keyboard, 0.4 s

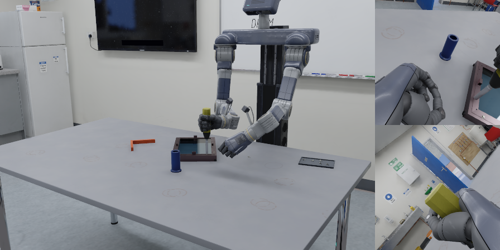R 70 402 1638, -14 -4 -99, -98 -16 14, 0, tips 37 63 103, 20 35 71, 6 34 71, -8 29 68, -20 28 66. L 148 523 1612, -37 66 66, 79 -15 59, 0, tips 18 -41 106, 20 -51 107, 7 -44 69, -10 -41 61, -21 -40 56. Base. Camera 602, -1 24 97, 100 2 0

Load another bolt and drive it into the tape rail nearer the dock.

R> a1 f2 s1
